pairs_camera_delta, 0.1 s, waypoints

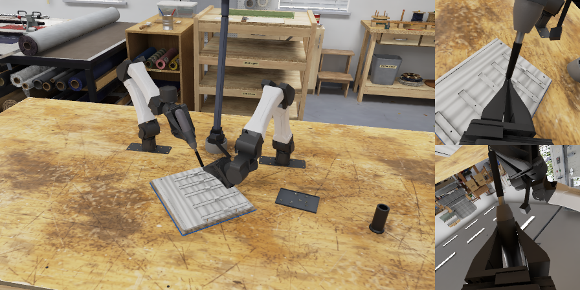R -97 -27 1228, 42 39 -82, 87 -43 24, 31. L -42 83 1256, -69 34 64, 50 -42 76, 2. Camera 798, 2 -87 -49

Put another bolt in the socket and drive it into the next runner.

R: position x=+0 y=+1 z=+0 rotation rx=+0.0 ry=+0.1 rz=+0.0 grip=-5 | L: position x=+0 y=-1 z=+0 rotation rx=+0.1 ry=+0.1 rz=-0.1 grip=-1
